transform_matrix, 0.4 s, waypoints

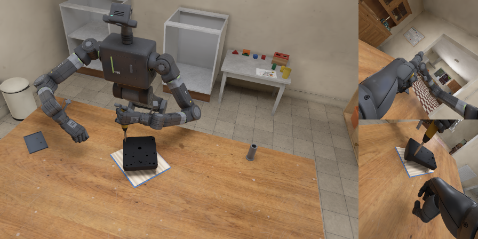R 478 -77 102, 0 0 -100, -1 100 0, 4, tips 18 34 107, 18 61 108, 6 43 74, -10 41 66, -21 39 59. L 364 81 286, -32 -94 12, -94 29 -20, 0, tips 67 -94 79, 21 -34 68, 6 -30 60, -11 -26 55, -29 -43 71. Base. Camera 1317 625 1126, -75 -17 -65, -27 96 7
right matrix: -1.000 -0.010 0.004 0.478 -0.010 1.000 -0.001 -0.077 -0.004 -0.001 -1.000 0.102; gripper: 0.004; thumb: 0.018 0.034 0.107; index: 0.018 0.061 0.108; middle: 0.006 0.043 0.074; ring: -0.010 0.041 0.066; little: -0.021 0.039 0.059
left matrix: -0.150 -0.936 -0.318 0.364 0.177 0.291 -0.940 0.081 0.973 -0.197 0.122 0.286; gripper: 0.000; thumb: 0.067 -0.094 0.079; index: 0.021 -0.034 0.068; middle: 0.006 -0.030 0.060; ring: -0.011 -0.026 0.055; little: -0.029 -0.043 0.071
base: 0.000 0.000 0.000

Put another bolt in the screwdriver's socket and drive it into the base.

right gripper: 0.003; index: 0.018 0.061 0.107; middle: 0.006 0.044 0.074
left matrix: -0.152 -0.936 -0.319 0.364 0.172 0.292 -0.941 0.081 0.973 -0.198 0.117 0.285; gripper: 0.001; thumb: 0.064 -0.096 0.079; index: 0.022 -0.035 0.063; middle: 0.005 -0.033 0.058; ring: -0.011 -0.028 0.051; little: -0.029 -0.043 0.070
